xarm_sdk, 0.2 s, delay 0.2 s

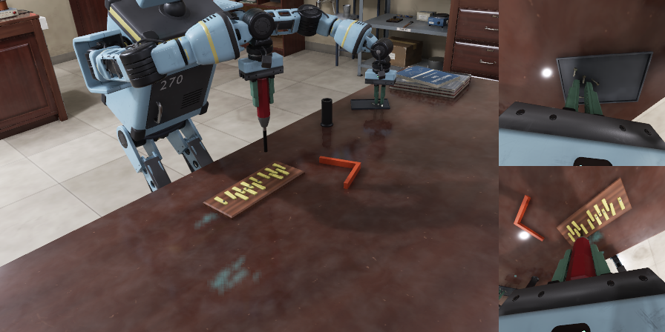R 555 -49 265, -1 0 -100, -35 -94 1, 33. L 479 662 17, 0 0 -100, -93 -36 0, 11. Base. Camera 1437 -889 731, -66 58 -48, 69 72 -8
right.set_servo_cartesian([555.0, -49.2, 264.6, 179.6, 0.3, -20.3])
right.set_gripper_position(258)
left.set_servo_cartesian([479.4, 662.3, 17.0, -180.0, 0.0, -69.1])
left.set_gripper_position(85)
base.move(0.0, 0.0, 0.0)

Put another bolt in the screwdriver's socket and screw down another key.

right.set_servo_cartesian([554.7, -49.2, 266.0, 179.6, 0.3, -20.3])
right.set_gripper_position(2)
left.set_servo_cartesian([479.1, 662.9, 14.0, -179.9, -0.1, -69.1])
left.set_gripper_position(0)
